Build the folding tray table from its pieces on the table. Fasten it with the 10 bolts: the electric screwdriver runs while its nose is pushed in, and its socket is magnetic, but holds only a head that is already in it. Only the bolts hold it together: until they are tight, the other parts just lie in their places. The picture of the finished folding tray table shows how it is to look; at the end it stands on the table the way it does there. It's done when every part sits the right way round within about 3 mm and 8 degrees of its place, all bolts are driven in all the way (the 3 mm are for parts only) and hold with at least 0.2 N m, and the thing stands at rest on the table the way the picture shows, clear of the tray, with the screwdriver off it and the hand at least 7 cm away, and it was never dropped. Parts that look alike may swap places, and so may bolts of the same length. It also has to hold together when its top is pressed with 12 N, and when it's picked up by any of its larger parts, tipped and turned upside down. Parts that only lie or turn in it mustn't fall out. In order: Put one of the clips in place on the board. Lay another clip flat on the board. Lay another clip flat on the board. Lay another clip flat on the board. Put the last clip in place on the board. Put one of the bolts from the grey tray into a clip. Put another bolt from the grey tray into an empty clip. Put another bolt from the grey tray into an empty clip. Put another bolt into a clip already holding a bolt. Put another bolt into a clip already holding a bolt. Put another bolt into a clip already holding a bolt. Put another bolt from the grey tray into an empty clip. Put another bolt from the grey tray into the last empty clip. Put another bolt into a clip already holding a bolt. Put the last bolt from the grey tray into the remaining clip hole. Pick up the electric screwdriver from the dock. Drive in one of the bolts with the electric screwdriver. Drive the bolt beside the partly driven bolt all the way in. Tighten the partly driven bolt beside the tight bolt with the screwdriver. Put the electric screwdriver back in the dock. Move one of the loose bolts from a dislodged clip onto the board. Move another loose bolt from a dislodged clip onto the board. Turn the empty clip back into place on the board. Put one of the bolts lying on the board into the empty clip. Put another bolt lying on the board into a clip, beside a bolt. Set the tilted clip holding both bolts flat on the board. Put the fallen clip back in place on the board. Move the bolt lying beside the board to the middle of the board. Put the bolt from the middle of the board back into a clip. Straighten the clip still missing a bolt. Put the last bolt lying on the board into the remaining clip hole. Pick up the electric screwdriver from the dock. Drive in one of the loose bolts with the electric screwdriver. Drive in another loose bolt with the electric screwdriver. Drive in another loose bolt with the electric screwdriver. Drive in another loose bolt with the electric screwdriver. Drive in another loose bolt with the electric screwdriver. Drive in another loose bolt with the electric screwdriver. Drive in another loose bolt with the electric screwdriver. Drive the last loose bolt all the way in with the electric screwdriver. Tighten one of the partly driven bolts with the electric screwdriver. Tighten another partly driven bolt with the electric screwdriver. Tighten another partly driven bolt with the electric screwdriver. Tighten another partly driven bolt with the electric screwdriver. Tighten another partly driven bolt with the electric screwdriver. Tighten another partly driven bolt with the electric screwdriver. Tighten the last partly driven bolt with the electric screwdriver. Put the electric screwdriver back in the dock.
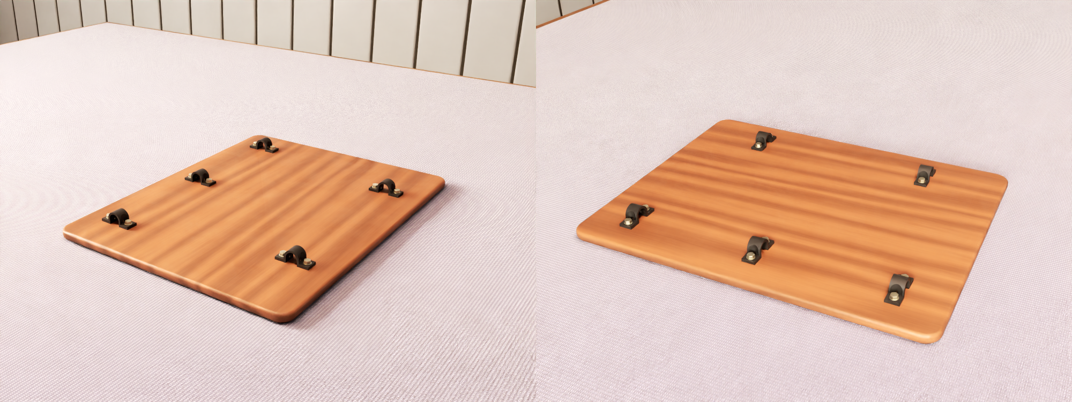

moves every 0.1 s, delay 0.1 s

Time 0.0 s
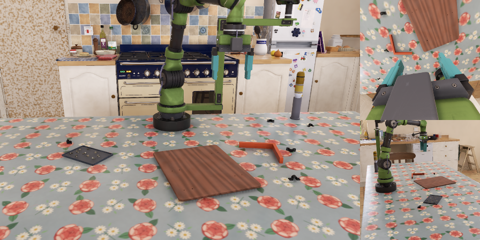C518 R538541477500600500400500491094e500480545

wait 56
R500500500500500500460
R501501499500499500460
R502502498500496500460
R505506495499490500500
R507510492498483500500
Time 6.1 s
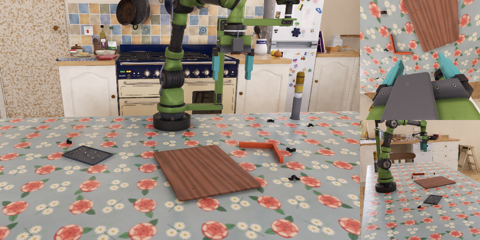C518 R539542476500600499401500484079e501480544

R511516489498474501465
R514521486497466501500
R518524483497461502500
R521525482497459502500
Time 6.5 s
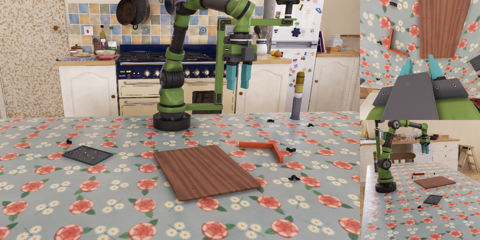C518 R544549471500600496415498448044e503482540

R521525482496458503500
R520525483496457503500
R521525483496457503500
R521525483497458504500
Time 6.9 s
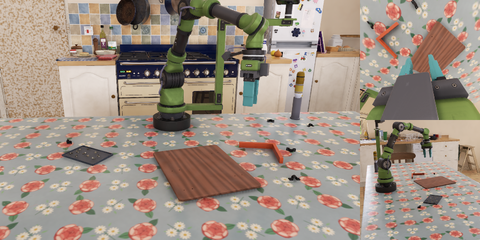C518 R554561463499600490469490405044e509488529

R521525483497458505500
R521526483496458505500
R522526483496458505500
R523526484496458506500
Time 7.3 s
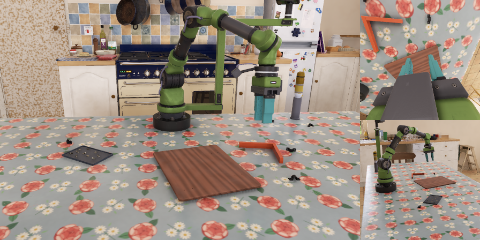C518 R563572455499599485531486406044e514495520

R524526484496458507500
R524526483496459507500
R524525484497459507500
R524524485497459508500
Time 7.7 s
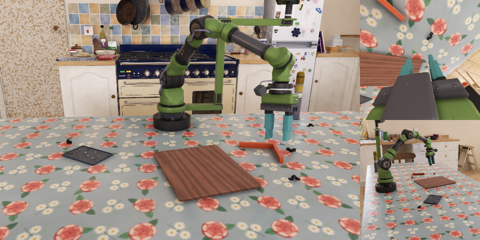C518 R573583448499598480580489442044e520505512

R523524486496461508500
R521523487496464507500
R516518489497472506500
R511514492498480505500
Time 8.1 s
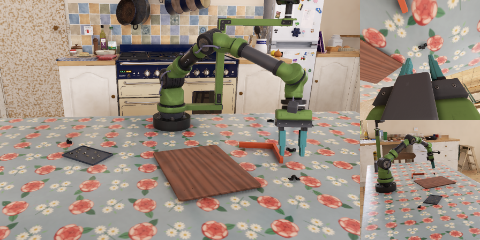C518 R581592443500597475599498489044e526516507

R507513496499488503500
R504514498499495501500
R501512499
R500508499
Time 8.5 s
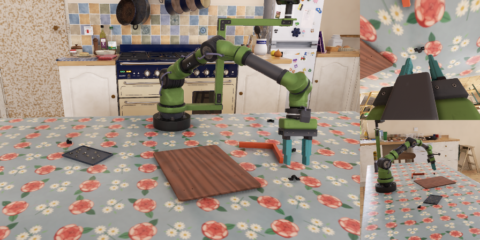C518 R583597441500597474600500501044e528519506

hold
hold
R500500500
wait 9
R500502499500499500500
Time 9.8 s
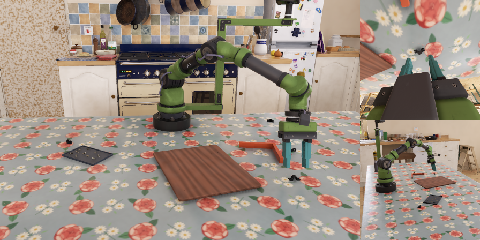C518 R583599441500597474600500500044e528520505

R500504498
R500505498500499500500
R500505498
R500506498500499500500
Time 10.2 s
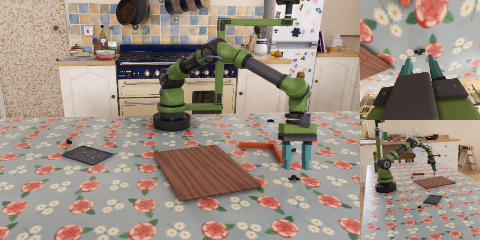C518 R583601440500597474600500502044e528522505

R500506498
R500506498500499500500
R501505498
R501505499500499500500
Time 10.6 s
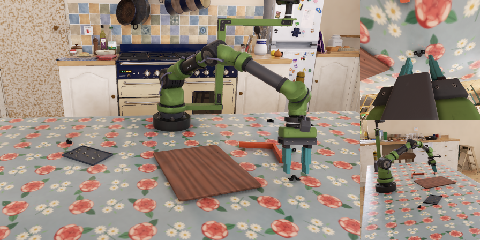C518 R583603439500597474600500503044e528523504

R500505499
R500506499500499500500
R500506498
R500506499500499500500
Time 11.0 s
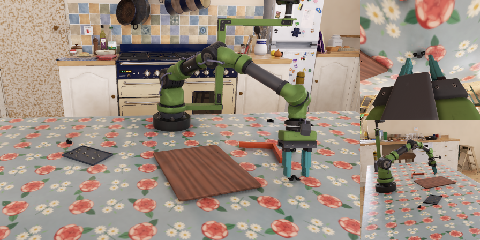C518 R584606439501597474600500504044e528525503

R500506499
R500504500
R500502500
R500502500
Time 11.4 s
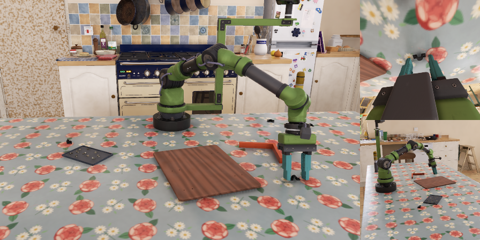C518 R583607439501597474600500505044e529526503

R500502500
R500502500
hold
R500502500
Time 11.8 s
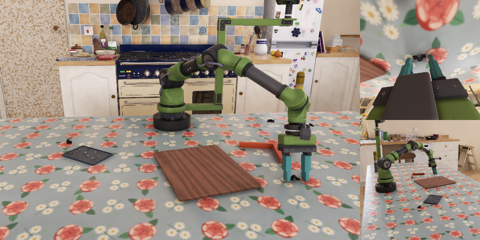C518 R583608439501597474600500505043e529526503

R500502500
R500503500
R500503500500500500479
hold
R500500500
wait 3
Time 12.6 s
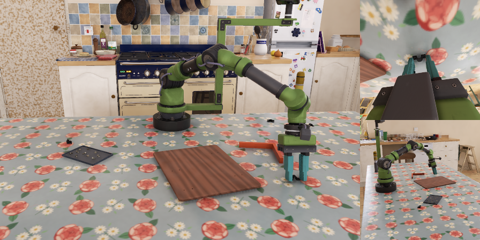C518 R583608439501597474600500505032e529526503

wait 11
R500498500
R500493500
R500483500
R500473499
R497470498501503499500
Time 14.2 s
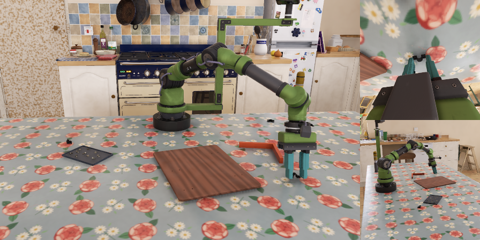C518 R583605439501597474600500505032e528525503

R492474498501507499500
R482483496502515499500
R471491494504524498500
R460497493505533497500
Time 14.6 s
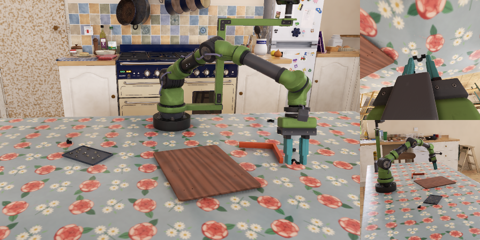C518 R578594437499597476599498489032e525519504

R454500495505539496500
R451501497505541497500
R450501498505542497500
R450501500504543498500
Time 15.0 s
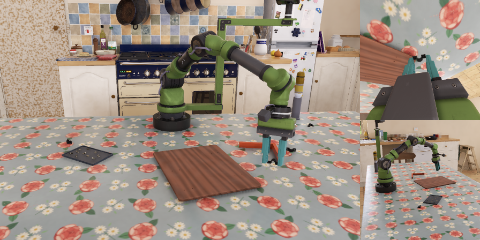C518 R559594436493599485577496437032e516514503

R451501502504543499500
R452501504504543500500
R452502505504544501500
R452500506503544501500
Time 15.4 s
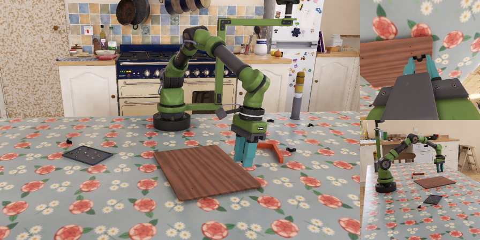C518 R538594437489599497524499403032e509509504

R453499508503543502500
R454499511503543503500
R456501513504543504500
R458501514504543504500
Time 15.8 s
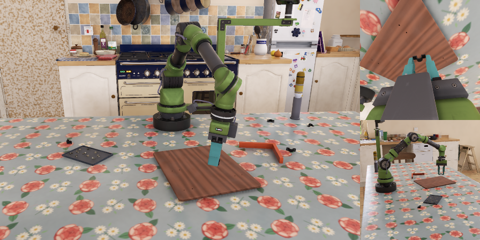C518 R518594441488599508461503408032e503506505

R460501515503542505500
R464500516503539505500
R468499515503535505500
R476502511503528505500
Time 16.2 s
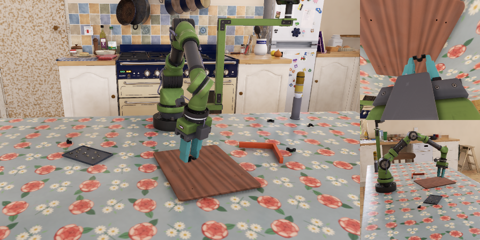C518 R503594447490598519419503441032e500504506

R484505508502519504500
R491513504501510502500
R496520502500504501500
R500520501
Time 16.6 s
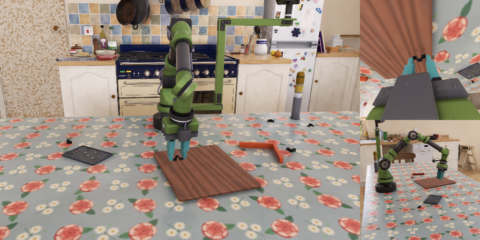C518 R495598451492597525405500469032e498505505

R500513500500500500500
R500507499
hold
hold
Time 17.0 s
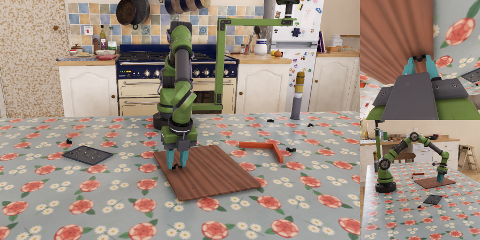C518 R495603451492597525405500469032e499507503

hold
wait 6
R499501501
R499502503
R498502504
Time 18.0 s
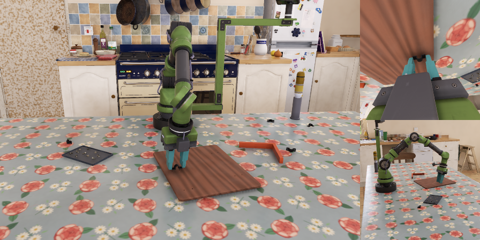C518 R495603452492597525405500469032e498507503

R498503504
R499503503
R500502501
R500502501
